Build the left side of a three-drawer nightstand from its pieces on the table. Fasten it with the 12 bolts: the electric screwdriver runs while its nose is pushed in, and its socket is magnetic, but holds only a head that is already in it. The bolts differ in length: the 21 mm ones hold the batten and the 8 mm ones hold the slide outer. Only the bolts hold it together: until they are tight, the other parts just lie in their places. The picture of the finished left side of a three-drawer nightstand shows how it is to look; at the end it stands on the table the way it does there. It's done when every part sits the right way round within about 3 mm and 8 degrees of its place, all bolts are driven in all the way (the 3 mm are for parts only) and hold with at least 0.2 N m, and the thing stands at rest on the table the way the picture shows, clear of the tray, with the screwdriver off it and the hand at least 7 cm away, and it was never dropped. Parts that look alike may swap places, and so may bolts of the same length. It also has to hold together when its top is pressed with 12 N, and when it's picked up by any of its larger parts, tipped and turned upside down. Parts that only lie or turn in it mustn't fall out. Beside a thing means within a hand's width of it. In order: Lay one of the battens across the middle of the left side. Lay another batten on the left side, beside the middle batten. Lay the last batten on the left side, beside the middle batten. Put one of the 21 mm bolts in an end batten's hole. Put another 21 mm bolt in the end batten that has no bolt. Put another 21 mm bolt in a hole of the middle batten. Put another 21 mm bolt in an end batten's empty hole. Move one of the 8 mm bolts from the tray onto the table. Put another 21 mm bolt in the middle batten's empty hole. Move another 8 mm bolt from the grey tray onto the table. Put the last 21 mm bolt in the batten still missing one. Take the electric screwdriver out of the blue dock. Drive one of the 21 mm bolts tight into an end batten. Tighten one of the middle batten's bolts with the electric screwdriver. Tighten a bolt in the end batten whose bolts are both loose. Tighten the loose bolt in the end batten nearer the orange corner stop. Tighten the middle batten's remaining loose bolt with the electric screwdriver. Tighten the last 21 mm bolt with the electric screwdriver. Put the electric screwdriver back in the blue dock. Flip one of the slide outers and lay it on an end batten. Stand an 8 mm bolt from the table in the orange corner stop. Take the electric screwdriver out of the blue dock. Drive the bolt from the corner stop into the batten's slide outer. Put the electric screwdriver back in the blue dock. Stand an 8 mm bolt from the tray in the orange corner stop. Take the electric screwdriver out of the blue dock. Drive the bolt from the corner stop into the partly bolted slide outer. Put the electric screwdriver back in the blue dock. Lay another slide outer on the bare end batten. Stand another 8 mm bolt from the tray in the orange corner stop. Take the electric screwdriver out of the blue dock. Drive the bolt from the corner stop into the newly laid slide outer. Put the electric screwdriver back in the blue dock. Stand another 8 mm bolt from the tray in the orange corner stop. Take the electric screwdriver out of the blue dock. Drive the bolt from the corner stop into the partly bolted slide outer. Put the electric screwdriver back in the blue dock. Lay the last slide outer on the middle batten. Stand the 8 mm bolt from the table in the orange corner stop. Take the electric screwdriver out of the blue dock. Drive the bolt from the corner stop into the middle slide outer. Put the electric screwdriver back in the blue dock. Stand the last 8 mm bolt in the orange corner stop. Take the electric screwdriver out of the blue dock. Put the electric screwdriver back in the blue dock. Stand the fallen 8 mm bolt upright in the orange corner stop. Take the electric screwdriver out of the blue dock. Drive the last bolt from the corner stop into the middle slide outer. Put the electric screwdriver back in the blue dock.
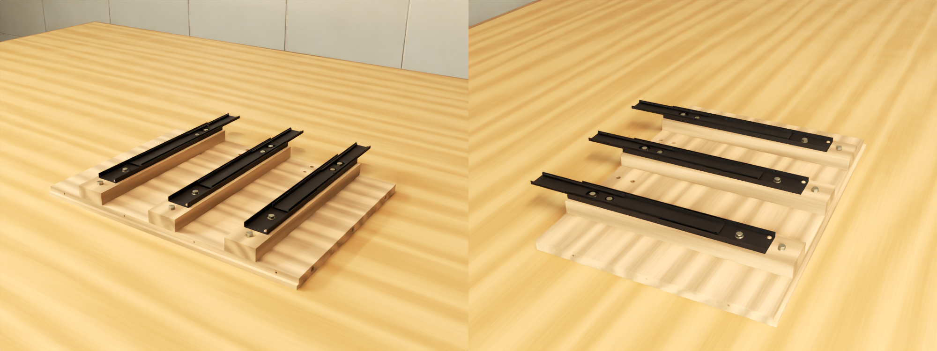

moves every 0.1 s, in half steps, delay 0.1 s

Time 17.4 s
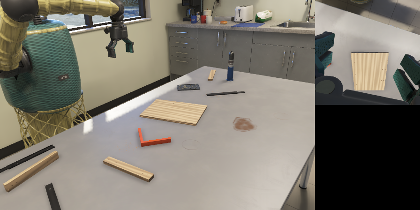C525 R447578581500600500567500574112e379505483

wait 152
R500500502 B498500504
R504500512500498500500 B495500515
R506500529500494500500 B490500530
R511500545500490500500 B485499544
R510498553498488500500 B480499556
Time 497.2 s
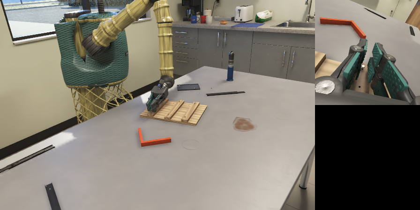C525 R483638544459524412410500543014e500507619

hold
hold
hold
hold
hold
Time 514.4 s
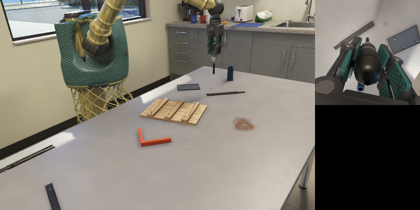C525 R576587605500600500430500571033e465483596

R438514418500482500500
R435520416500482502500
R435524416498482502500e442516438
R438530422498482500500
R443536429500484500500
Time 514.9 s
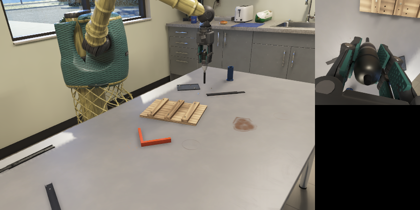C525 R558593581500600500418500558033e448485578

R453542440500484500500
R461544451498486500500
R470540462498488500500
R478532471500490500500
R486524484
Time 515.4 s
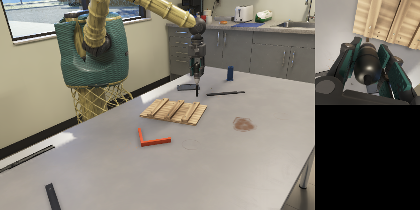C525 R546605565500600500411500545033e439491566

R491516491500496500500
R496508499
hold
R500496502
hold
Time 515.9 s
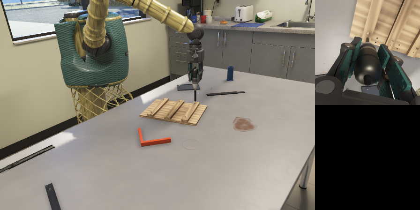C525 R543609562500600500409500542033e438494563

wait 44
R500500502498500500500
R500504502496500501500
R500506502496500501500e507500503
R500506502496500501500
R502506500496500501500
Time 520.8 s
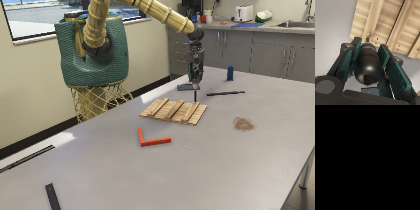C525 R544611563500600498409500542033e439493564

R502504502496500501500
R500502502
R500500502
hold
R500500502
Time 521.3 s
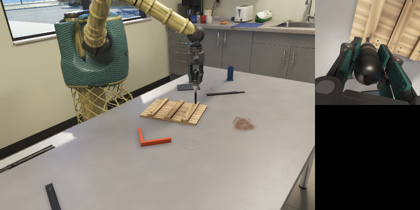C525 R544612563499600496409501542033e441493565

R500500502
R500496502
hold
hold
hold
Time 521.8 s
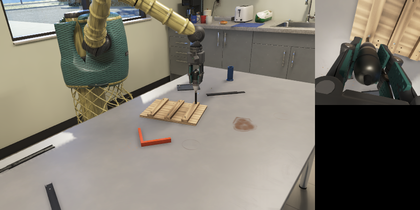C525 R544613563499600496409501542033e441493565

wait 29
R500494500
R500488502
R498484500
R495482495
R493486491
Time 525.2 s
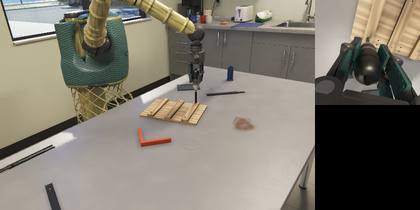C525 R544611562499600496409501542033e440492565

R491492491
R493496493
hold
hold
hold
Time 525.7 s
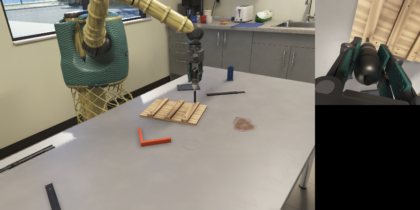C525 R542609560499600496409501542033e438492565

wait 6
R498498502
hold
R498500500
hold
R500500502
R500500502
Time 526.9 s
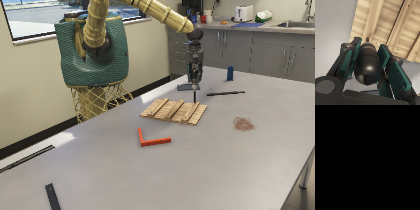C525 R542610560499600496409501542033e438493565

R500502500
R500496502
R498496502
hold
hold
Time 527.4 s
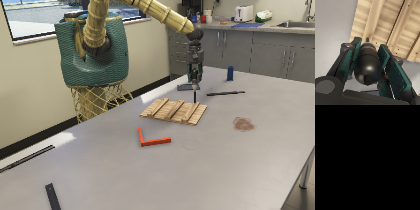C525 R542610560499600496409501542033e438493565

hold
hold
hold
hold
hold
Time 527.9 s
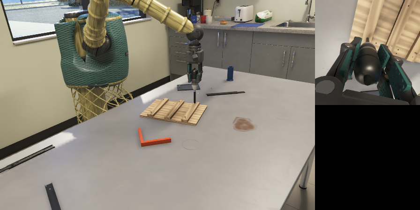C525 R542610560499600496409501542033e438493565

hold
hold
hold
hold
hold
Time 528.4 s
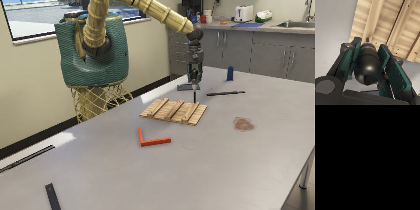C525 R542610560499600496409501542033e438493565

R500498500500504500500
R500498500498514500500
R500498500498522500500
R500498502500526500500
R501498504500526500500
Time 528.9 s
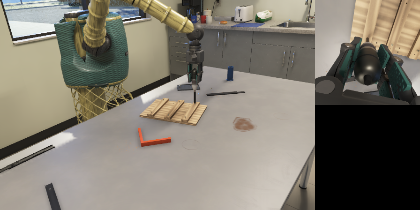C525 R542610560499600495415501553033e440491567

R501498504500524500500
R498498502500524500500
R498498500500526500500
R498498500500526500500
R500498500500526500500
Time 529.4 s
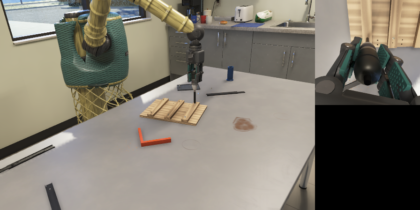C525 R542610560498600496431501572033e442488571

R500498498500526502500
R500500500500526502500e509498509
R500500500498522500500
R500500500
R500500500500502500500
